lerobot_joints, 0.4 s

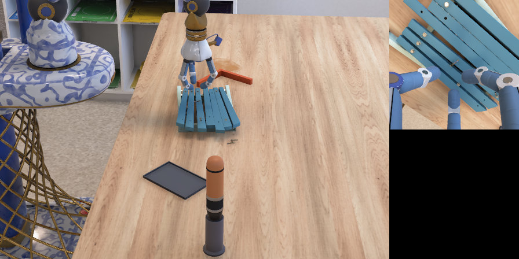R joints -11 33 -16 112 15 37 57, 486 -15 93, 0 0 -100, 31 -95 0, 31, tips 0 -30 143, 18 10 141, -18 10 141. Torso joints 521. Base. Camera 615 -1759 903, -7 87 -48, 100 8 0
{"j1.pos": -11.2, "j2.pos": 33.2, "j3.pos": -16.3, "j4.pos": 112.4, "j5.pos": 15.1, "j6.pos": 36.7, "j7.pos": 57.0, "grip.pos": 22, "thumb_x.pos": 0.0, "thumb_y.pos": -29.7, "thumb_z.pos": 143.0, "index_x.pos": 17.7, "index_y.pos": 10.2, "index_z.pos": 140.7, "middle_x.pos": -17.7, "middle_y.pos": 10.0, "middle_z.pos": 140.6, "t1.pos": 520.8, "forward.pos": 0.0, "left.pos": 0.0, "turn_left.pos": 0.0}

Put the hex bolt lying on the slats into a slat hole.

{"j1.pos": -14.7, "j2.pos": 35.0, "j3.pos": -20.5, "j4.pos": 112.9, "j5.pos": 20.4, "j6.pos": 35.8, "j7.pos": 72.2, "grip.pos": 29, "thumb_x.pos": 0.0, "thumb_y.pos": -30.4, "thumb_z.pos": 134.0, "index_x.pos": 23.4, "index_y.pos": 13.7, "index_z.pos": 132.6, "middle_x.pos": -23.3, "middle_y.pos": 13.5, "middle_z.pos": 132.5, "t1.pos": 520.8, "forward.pos": 0.1, "left.pos": 0.1, "turn_left.pos": 0.0}
